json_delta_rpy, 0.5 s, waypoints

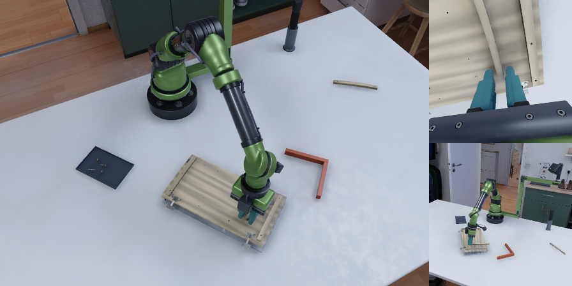R 510 4 58, 6 -10 -99, 87 50 0, 20. Camera 854 -260 967, -53 26 -81, 45 90 0

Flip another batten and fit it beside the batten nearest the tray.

{"arm": {"position": {"x": -0.2, "y": 0.1, "z": -4.0}, "rotation": {"roll": -0.1, "pitch": -0.1, "yaw": 0.0}, "grip": 0.00}}
